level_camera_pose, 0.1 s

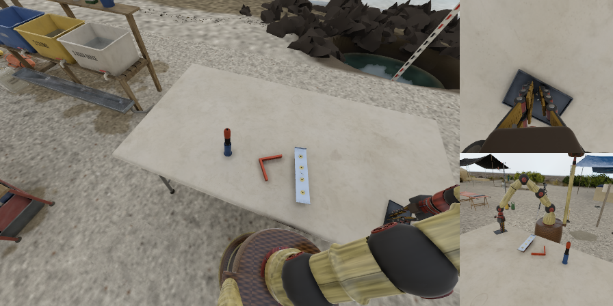R 746 826 171, 0 100 -1, 7 1 100, 14. Base. Camera 849, 0 85 53, 100 0 0
R687707293500600499507501600014 B500500500

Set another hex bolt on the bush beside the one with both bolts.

R687707293500600500507500600007
